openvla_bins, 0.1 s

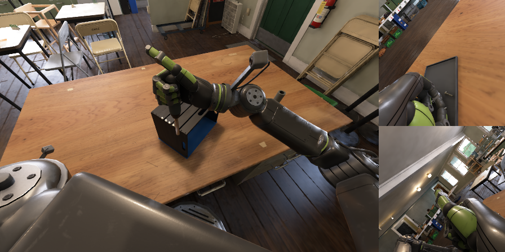R -83 -58 263, -79 43 -43, -58 -74 33, 0, tips 64 95 80, 22 34 63, 5 32 58, -12 29 54, -28 42 70. L -585 240 578, -2 59 81, 99 11 -6, 0, tips 18 -39 106, 19 -51 108, 7 -44 67, -10 -41 60, -21 -40 54. Base. Camera 608, 0 -59 -80

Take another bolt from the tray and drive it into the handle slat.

128 128 128 128 128 128 0 128 128 128 128 128 128 128 128 128 128 128 128 128 128 128 128 128 126 128 128 128 0 128 128 128 128 128 128 128 128 128 128 128 128 128 128 128 128 128 128
